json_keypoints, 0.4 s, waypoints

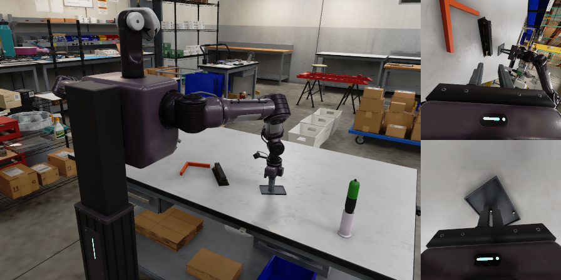R 559 -322 15, 0 0 -100, 100 7 0, 6. L 435 137 170, 37 -78 -50, 22 -45 86, 32. Base. Camera -654 -758 719, 79 51 -35, 55 -84 2
{"right": {"points": [559.4, -321.9, 135.1, 546.4, -322.6, 15.1, 572.4, -320.7, 15.1]}, "left": {"points": [391.4, 231.0, 230.2, 441.0, 125.3, 192.4, 429.5, 148.6, 147.6]}, "base": [0.0, 0.0, 0.000]}

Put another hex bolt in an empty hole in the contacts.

{"right": {"points": [558.4, -322.6, 140.4, 548.8, -323.1, 20.4, 568.7, -321.4, 20.5]}, "left": {"points": [390.9, 230.8, 230.7, 440.8, 125.6, 191.8, 429.0, 149.2, 147.2]}, "base": [0.0, -0.1, -0.001]}
